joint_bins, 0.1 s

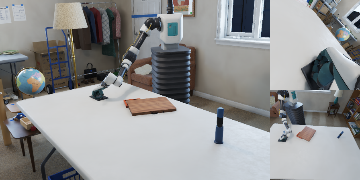R joints 9 36 48 -6 -73 109, 267 -676 -3, -5 -9 -99, -45 -88 11, 0, tips 18 40 104, 19 53 106, 6 44 66, -10 41 59, -21 40 53. Torso joints 420. Base. Camera 2347 -584 692, -95 10 -29, 12 99 -4

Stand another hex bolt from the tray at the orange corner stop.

128 128 128 128 128 128 0 128 127 129 128 129 129 128 128 127 128 128 128 128 128 128 128 128 128 128
